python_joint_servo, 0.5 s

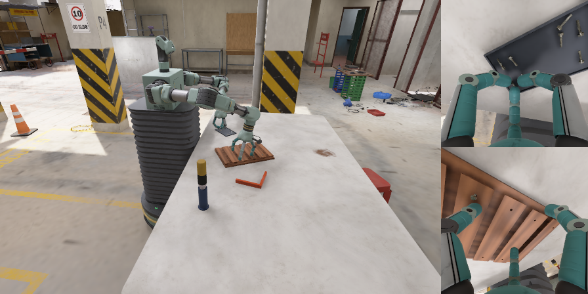R joints 98 31 -124 75 -98 89 -14, 539 -265 47, -19 -9 -98, -88 -43 21, 111, tips 0 -66 146, 54 31 147, -54 31 147. L joints 77 42 -99 130 -139 100 16, 357 162 17, 0 0 -100, 72 -69 0, 12, tips 0 14 133, 12 -7 133, -12 -7 133. Torso joints 304. Base. Camera 585 -1430 702, -13 88 -47, 99 14 0
right.servo_j([1.710, 0.534, -2.161, 1.317, -1.706, 1.553, -0.249])
right.gripper.move(0.111)
right.move_thumb(0.000, -0.066, 0.146)
right.move_index(0.054, 0.031, 0.147)
right.move_middle(-0.054, 0.031, 0.147)
left.servo_j([1.351, 0.725, -1.735, 2.262, -2.434, 1.737, 0.280])
left.gripper.move(0.012)
left.move_thumb(0.000, 0.014, 0.133)
left.move_index(0.012, -0.007, 0.133)
left.move_middle(-0.012, -0.007, 0.133)
torso.move(0.304)
base.move(0.000, 0.000, 0.000)

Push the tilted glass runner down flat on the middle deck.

right.servo_j([1.705, 0.525, -2.166, 1.303, -1.703, 1.561, -0.259])
right.gripper.move(0.110)
right.move_thumb(0.000, -0.065, 0.147)
right.move_middle(-0.055, 0.031, 0.147)
left.move_index(0.012, -0.008, 0.132)
